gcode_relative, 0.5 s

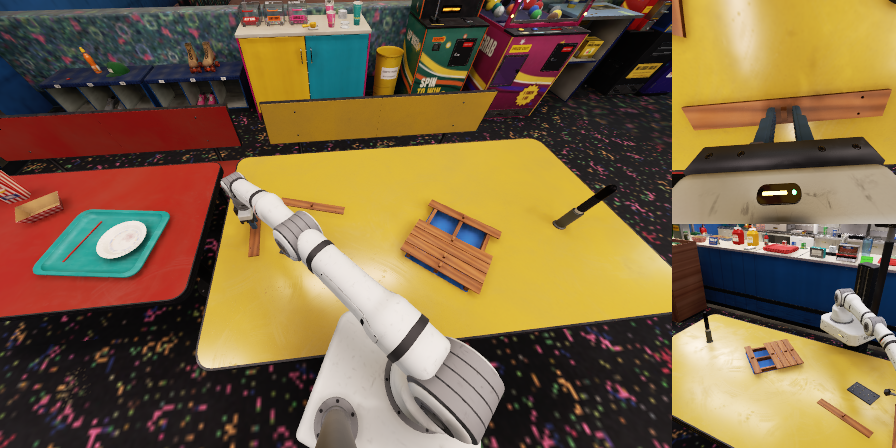R 362 700 19, 0 0 -100, -85 -52 0, 24. Base. Head 22 55. Camera -10 178 785, 53 22 -82, 38 -92 0

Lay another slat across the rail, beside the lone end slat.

G91 G1 X-0.1 Y0.0 Z0.2 A0.0 B0.0 C0.0 S0.0
